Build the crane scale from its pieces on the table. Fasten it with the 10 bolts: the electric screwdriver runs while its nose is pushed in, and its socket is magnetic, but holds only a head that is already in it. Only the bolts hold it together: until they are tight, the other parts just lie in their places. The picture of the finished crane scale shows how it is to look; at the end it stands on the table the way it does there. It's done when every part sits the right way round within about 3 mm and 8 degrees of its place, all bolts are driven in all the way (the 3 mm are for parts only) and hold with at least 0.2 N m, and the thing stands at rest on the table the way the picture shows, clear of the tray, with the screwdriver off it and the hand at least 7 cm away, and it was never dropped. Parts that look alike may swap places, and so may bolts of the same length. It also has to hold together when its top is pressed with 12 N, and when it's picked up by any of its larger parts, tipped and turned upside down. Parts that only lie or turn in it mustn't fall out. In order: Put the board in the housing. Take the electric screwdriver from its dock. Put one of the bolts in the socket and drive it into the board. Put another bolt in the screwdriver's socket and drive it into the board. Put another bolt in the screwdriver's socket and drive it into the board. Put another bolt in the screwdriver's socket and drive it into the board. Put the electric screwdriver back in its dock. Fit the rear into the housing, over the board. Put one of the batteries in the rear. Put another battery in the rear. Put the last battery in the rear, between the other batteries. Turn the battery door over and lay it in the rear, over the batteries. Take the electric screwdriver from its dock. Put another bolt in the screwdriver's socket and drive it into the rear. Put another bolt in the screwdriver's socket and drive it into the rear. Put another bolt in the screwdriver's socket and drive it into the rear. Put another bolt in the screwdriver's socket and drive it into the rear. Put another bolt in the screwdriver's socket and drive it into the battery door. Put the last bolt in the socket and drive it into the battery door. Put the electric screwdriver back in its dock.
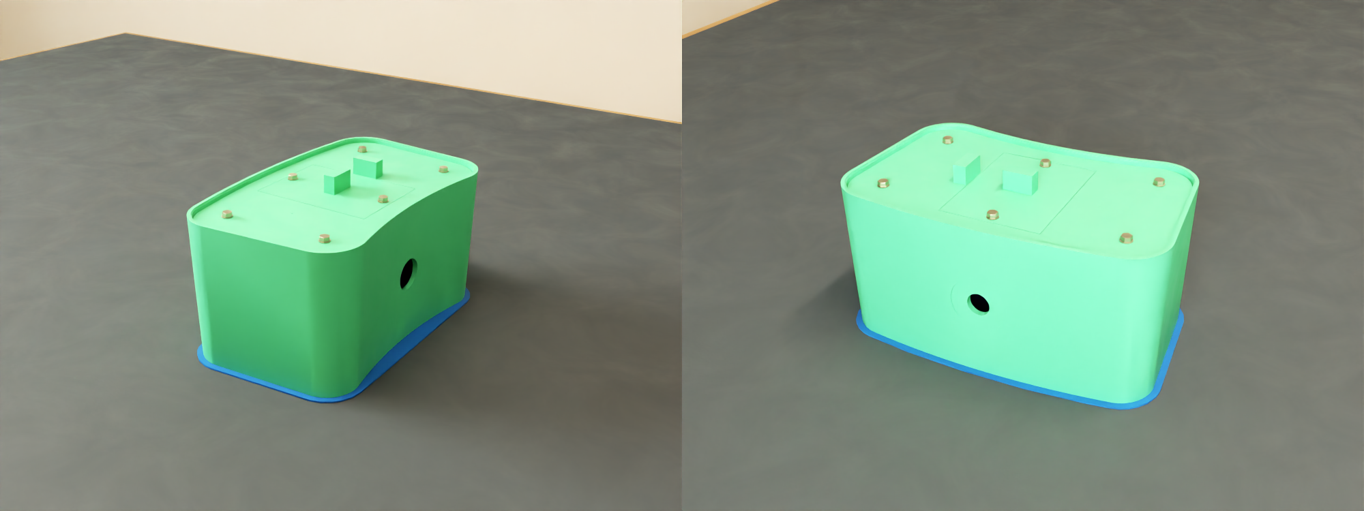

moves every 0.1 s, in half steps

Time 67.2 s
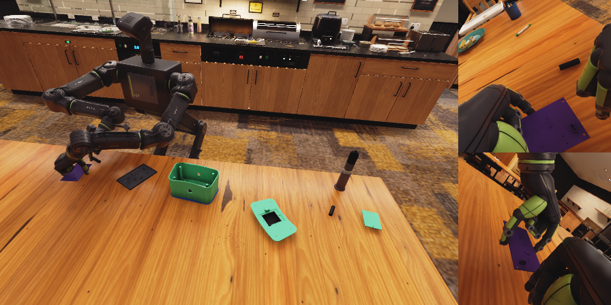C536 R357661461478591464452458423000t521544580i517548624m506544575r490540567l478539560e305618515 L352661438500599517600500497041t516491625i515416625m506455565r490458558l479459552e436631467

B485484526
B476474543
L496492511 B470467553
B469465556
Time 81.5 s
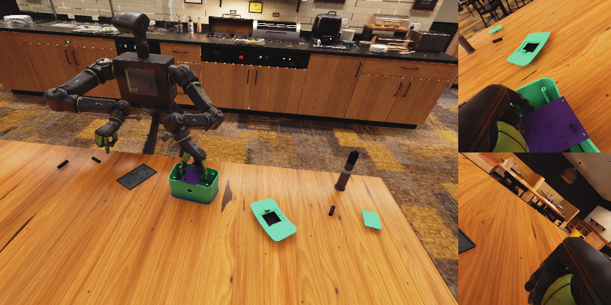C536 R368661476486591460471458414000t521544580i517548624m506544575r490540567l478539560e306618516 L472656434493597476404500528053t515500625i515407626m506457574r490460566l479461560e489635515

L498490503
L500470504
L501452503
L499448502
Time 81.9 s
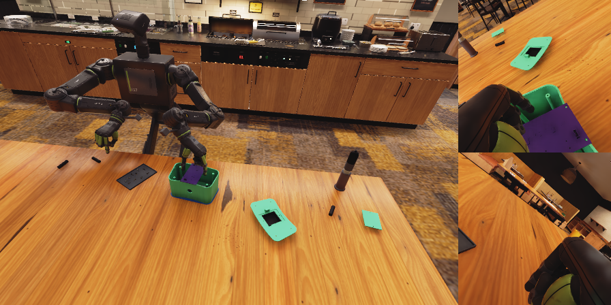C536 R368661476486591460471458414000t521544580i517548624m506544575r490540567l478539560e306618516 L473649434493597476404500528053t515500625i515407626m506457574r490460566l479461560e489633514

L497454501
L499474502
L499492502
hold
hold
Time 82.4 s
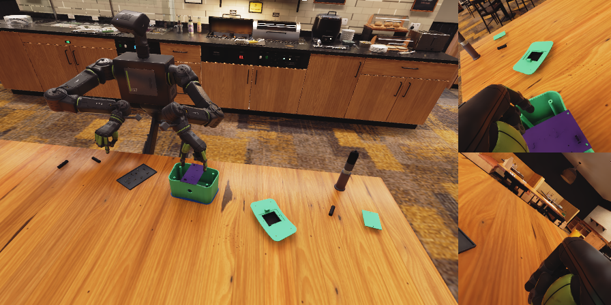C536 R368661476486591460471458414000t521544580i517548624m506544575r490540567l478539560e306618516 L473645434493597476404500528053t515500625i515407626m506457574r490460566l479461560e488630512

hold
Lt500504499i500495498m500499504r500500501
Lt500515497i502483494m499490522r499499512l500501504
Lt500527491i504474489m497458540r498479540l500497525
Lt498530485i505474487m498427532r497436545l495465544
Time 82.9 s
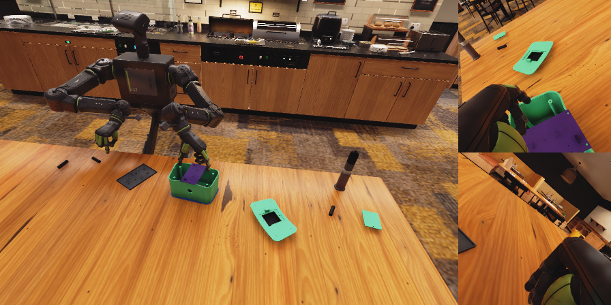C536 R368661476486591460471458414000t521544580i517548624m506544575r490540567l478539560e306618516 L473645434493597476404500528094t515520620i518386618m505434608r489452594l480462575e488630512

Lt499522486i504479487m499428513r498416525l490424528
Lt500512489m500455496r500435502l491422502
Lt502505494m500479492r501471492
Lr500487493l501485488
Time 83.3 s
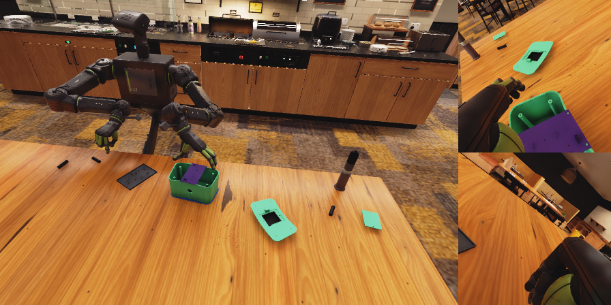C536 R368661476486591460471458414000t521544580i517548624m506544575r490540567l478539560e306618516 L473645434493597476404500529096t515536606i521370607m504372609r488376608l469381590e488630512

Ll501495494
Ll500495495
Ll499496495
Lt499500500
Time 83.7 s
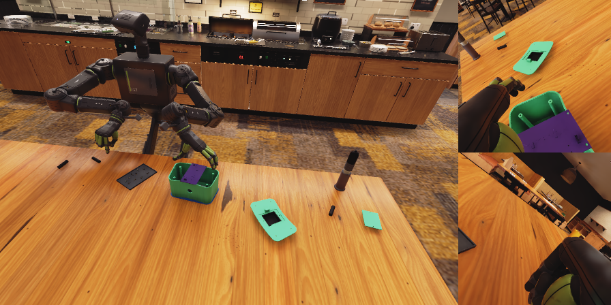C536 R368661476486591460471458414000t521544580i517548624m506544575r490540567l478539560e306618516 L473645434493597476404500528096t516536606i521370607m504370608r487369604l470377585e488630512

Lt499499501i500502501m500501501r500501501l500500501
L496496502501516498500t500496505i500506505m500505505r500505505l501503504
L495494501504542498500
L495492501508558495500t500496504i500505504m500504504r500505504l502505505
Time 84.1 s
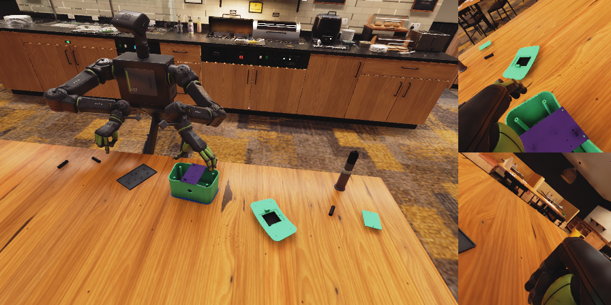C536 R368661475486591460471458414000t521544580i517548624m506544575r490540567l478539560e306618516 L472645434489597480412500548096t515532611i521375612m504374612r487373609l471379588e491630514

L492492502508562495500t500497502i500504503m500505504r500505504e537486524
L489492503506562494500t500497502r500504503
L491492504504560493500t500497502
L492492502504560493500t500499501m500501500
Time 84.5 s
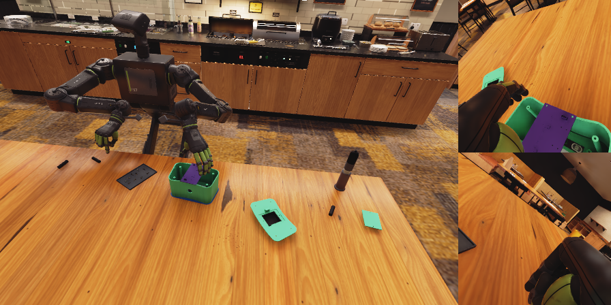C536 R368661476486591460471458414000t521544580i517548624m506544575r490540567l478539560e306618517 L470644434488599489439501579096t515529613i521379614m504378615r487378612l472382591e498628519

L492492502504562493500t500497502i500504502m500502501
L490492501502562492500t500491505i500507504m500504502
L490492501502560492500t500487506i500508504m500505502
L492494502502560492500t500502499i500497499m500498500
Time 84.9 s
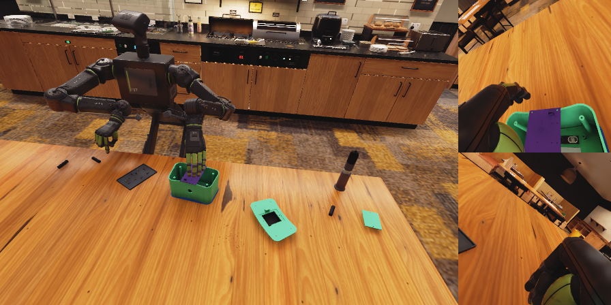C536 R368661476486591460471458414000t521544580i517548624m506544575r490540567l478539560e306618517 L468643434491600499488500599096t515519618i521386618m504383617r487378612l472382591e501626522

L491496504501562491500
L494506503500554493500
L496524502499540495500t500503498m500499499
L496526502499524497500
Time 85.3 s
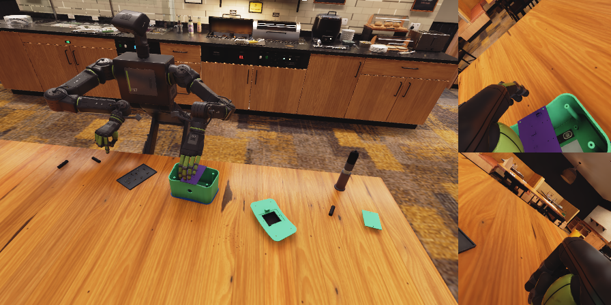C536 R368661476486591460471458414000t521544580i517548624m506544575r490540567l478539560e306618517 L468647435496600501524500597096t515527614i521379615m504379616r487378612l472382591e502626523

L496510502499510497500
hold
hold
hold
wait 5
